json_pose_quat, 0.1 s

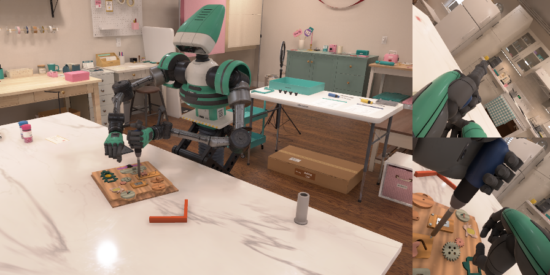R 615 58 94, 22 27 -94, 59 73 35, 3, tips 17 34 106, 18 60 108, 7 44 74, -9 40 66, -21 39 60. L 610 80 228, 83 -56 7, -56 -83 -2, 0, tips 65 -95 79, 22 -37 73, 5 -36 73, -12 -29 66, -28 -39 71. Base. Camera 1405 1267 713, -70 -63 -34, -68 74 2
{"right": {"position": [0.615, 0.058, 0.094], "rotation": [0.057, 0.328, 0.928, 0.167], "gripper": 0.003, "thumb": [0.017, 0.034, 0.106], "index": [0.018, 0.060, 0.108], "middle": [0.007, 0.044, 0.074], "ring": [-0.009, 0.040, 0.066], "little": [-0.021, 0.039, 0.060]}, "left": {"position": [0.610, 0.080, 0.228], "rotation": [0.205, 0.650, -0.207, 0.701], "gripper": 0.000, "thumb": [0.065, -0.095, 0.079], "index": [0.022, -0.037, 0.073], "middle": [0.005, -0.036, 0.073], "ring": [-0.012, -0.029, 0.066], "little": [-0.028, -0.039, 0.071]}, "base": [0.000, 0.000, 0.000]}

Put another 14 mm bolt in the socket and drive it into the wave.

{"right": {"thumb": [0.017, 0.033, 0.106], "middle": [0.007, 0.043, 0.074], "ring": [-0.010, 0.039, 0.065]}, "left": {"position": [0.609, 0.080, 0.227], "rotation": [0.204, 0.652, -0.209, 0.700], "thumb": [0.064, -0.095, 0.080], "index": [0.022, -0.038, 0.068], "middle": [0.005, -0.038, 0.067], "ring": [-0.012, -0.032, 0.060], "little": [-0.028, -0.040, 0.069]}}
